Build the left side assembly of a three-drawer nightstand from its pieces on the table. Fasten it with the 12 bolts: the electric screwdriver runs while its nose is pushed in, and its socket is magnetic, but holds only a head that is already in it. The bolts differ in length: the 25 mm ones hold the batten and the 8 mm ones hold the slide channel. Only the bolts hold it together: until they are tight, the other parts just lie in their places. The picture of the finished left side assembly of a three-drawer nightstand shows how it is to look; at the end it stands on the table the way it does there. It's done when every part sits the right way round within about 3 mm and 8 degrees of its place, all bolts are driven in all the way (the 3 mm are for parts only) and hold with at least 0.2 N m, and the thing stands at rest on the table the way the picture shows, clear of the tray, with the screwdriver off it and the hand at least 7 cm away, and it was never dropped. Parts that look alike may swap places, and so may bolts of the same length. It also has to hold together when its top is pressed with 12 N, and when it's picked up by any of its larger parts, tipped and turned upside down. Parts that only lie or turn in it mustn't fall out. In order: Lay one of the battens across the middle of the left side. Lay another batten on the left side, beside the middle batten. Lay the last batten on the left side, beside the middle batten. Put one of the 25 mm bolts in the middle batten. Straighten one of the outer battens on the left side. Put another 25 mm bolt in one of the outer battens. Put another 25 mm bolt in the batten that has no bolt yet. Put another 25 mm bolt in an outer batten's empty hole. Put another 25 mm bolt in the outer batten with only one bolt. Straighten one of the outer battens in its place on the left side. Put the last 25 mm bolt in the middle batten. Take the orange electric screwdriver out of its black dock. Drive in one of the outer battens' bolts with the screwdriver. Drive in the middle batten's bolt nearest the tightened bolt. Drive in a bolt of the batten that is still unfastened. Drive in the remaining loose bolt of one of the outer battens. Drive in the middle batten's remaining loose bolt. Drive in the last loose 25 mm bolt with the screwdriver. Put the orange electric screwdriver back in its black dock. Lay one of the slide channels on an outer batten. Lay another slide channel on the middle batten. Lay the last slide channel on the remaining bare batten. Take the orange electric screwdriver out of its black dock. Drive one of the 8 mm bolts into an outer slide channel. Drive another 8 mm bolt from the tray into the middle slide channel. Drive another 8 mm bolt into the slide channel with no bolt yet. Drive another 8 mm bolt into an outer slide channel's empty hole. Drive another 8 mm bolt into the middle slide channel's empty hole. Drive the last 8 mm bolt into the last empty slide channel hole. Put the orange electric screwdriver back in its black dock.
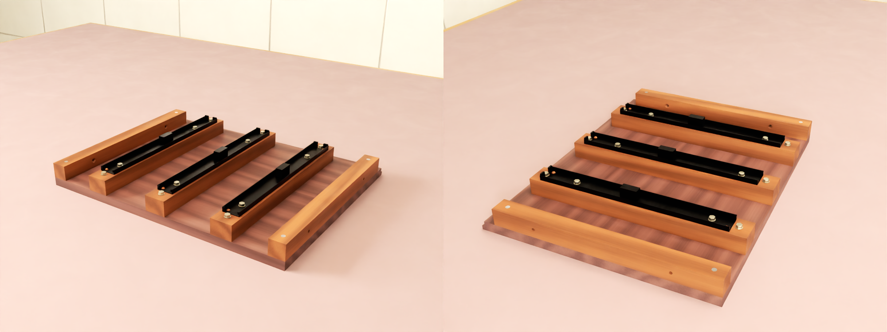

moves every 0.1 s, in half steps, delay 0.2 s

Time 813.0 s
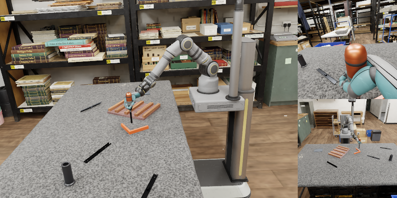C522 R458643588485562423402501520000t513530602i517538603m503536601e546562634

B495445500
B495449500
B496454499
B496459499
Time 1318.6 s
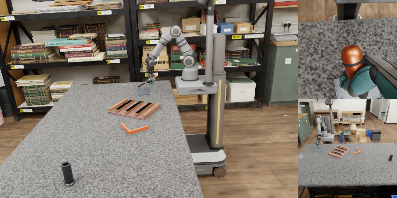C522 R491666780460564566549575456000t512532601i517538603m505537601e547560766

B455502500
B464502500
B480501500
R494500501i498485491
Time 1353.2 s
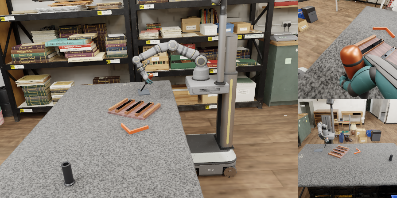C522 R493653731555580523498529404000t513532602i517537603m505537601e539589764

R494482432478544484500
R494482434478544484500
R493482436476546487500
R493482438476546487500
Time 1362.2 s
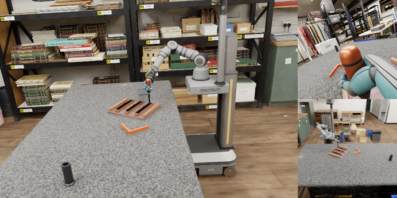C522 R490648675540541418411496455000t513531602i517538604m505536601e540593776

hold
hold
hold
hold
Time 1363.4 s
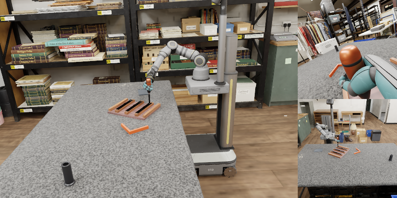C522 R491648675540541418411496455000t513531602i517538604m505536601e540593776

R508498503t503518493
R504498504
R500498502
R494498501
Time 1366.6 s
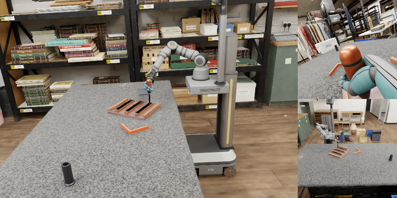C522 R491649675540541418411496455000t513531602i517538604m505536601e540594777

hold
R500508500
hold
hold
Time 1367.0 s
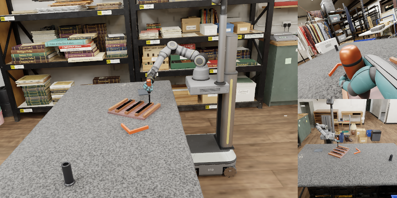C522 R491650675540541418411496454000t513531602i517538604m505536601e540594777

hold
hold
hold
hold
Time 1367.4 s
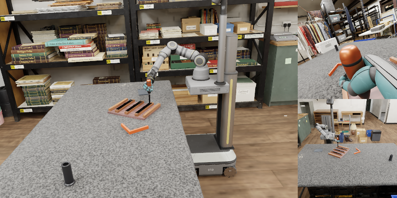C522 R491650675540541418411496454000t513531602i517538604m505536601e540594777

R500506502
R500508502
hold
hold
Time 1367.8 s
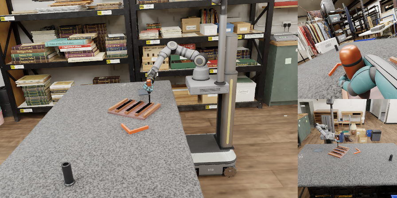C522 R491650675540541418411496454000t513531602i517538604m505536601e540594777

hold
hold
hold
hold
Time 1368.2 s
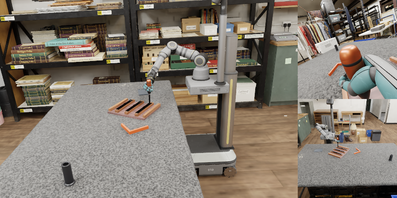C522 R491650675540541418411496454000t513531602i517538604m505536601e540595777

Rt502518493
hold
hold
Re496546533
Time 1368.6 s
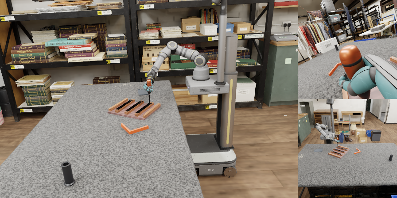C522 R491650675540541418411496454000t513531602i517538604m505536601e540595777

hold
hold
R496504502
hold
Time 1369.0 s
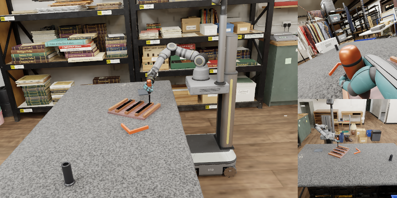C522 R492650675540541418411496454000t513531602i517538604m505536601e539598779

hold
hold
hold
hold
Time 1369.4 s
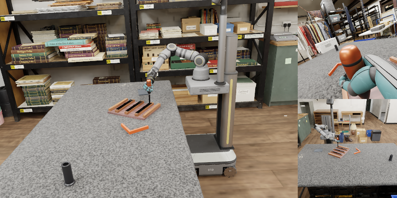C522 R491650675540541418411496454000t513531602i517538604m505536601e539599780

hold
hold
hold
hold
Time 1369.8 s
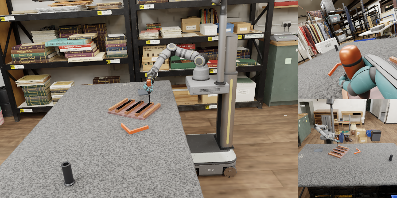C522 R491650675540541418411496455000t513531602i517538604m505536601e539599780

hold
hold
hold
hold
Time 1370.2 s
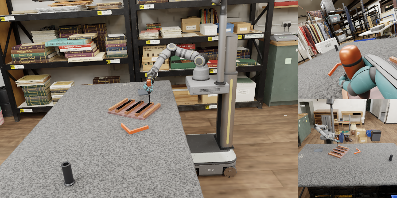C522 R491650675540541418411496455000t513531602i517538604m505536601e539599780

hold
hold
hold
hold
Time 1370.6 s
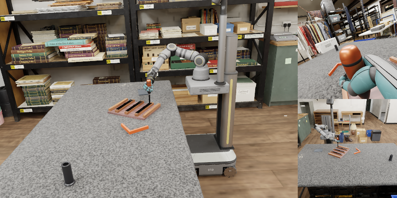C522 R491650675540541418411496455000t513531602i517538604m505536601e539599780

hold
hold
hold
hold
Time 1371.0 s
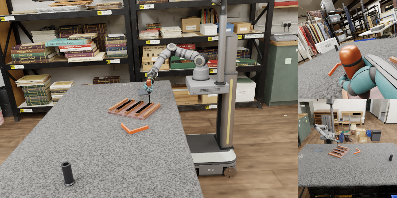C522 R491650675540541418411496455000t513531602i517538604m505536601e539599780

hold
hold
R500502502
R500496502
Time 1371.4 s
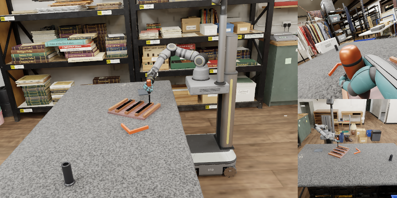C522 R491650675540541418411496455000t513531602i517538604m505536601e539599780

R500492502t501511497i499488494
R498494502502500500500t500502500i500498499m500499500
R498498502504500502500t500499500i500501500m500501500
R498500502511500505500i500500499m500502500
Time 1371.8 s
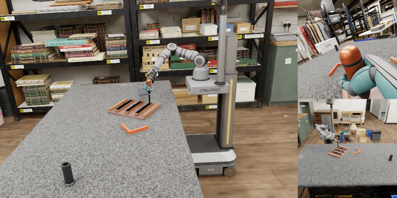C522 R491649675540541418411496455000t513530603i517539604m505536601e540599781

R500500502513502509500t500500499i500500499
R500502502517502510500
R500502504517502510500
R498504504519500510500i500499500
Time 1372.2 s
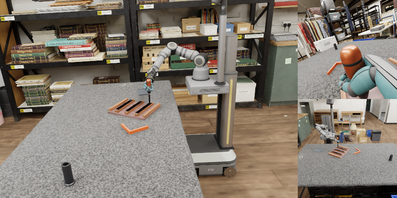C522 R491650676538547420411496455000t513529602i517541604m505537601e540596780

R498504504519500508500
R500502502517500508500
R500502504513500507500t499501500
hold
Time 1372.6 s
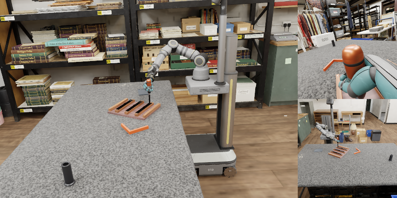C522 R491650676536556425411496455000t513528602i518541604m505538601e541592777

R498500502
Ri499498499
Rt499497502i500503501m499504503
Rt500505500i500499500m499505503
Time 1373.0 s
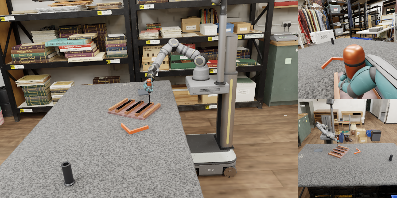C522 R491651676534560428411496454000t513528602i518541604m505538601e542589776

Rt502516495i500492496m499501500
Rt503526489i499483491m500495497
hold
Rm500496498
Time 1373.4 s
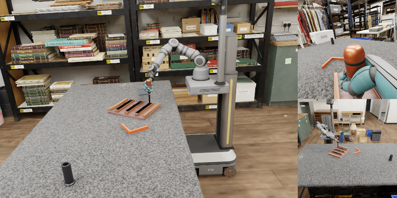C522 R491651676534560428411496454000t514531602i518540603m504540603e542589775

hold
hold
hold
hold
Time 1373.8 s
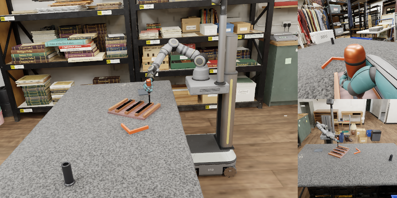C522 R491651676535560428411496454000t513533602i517540603m504537601e542589775

hold
hold
hold
Rt502520491
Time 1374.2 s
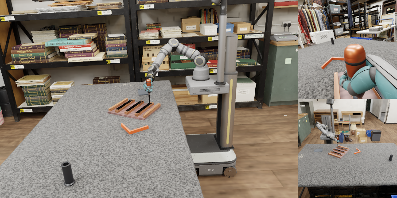C522 R491651676534560428411496454000t513533602i517540603m504537601e542589775

hold
hold
hold
hold
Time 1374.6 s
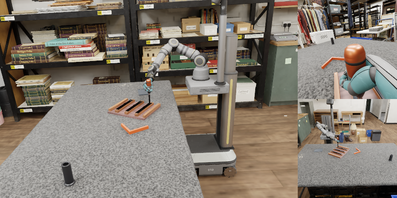C522 R491651676534560428411496454000t513533602i517540603m504537601e542589775

hold
hold
hold
hold
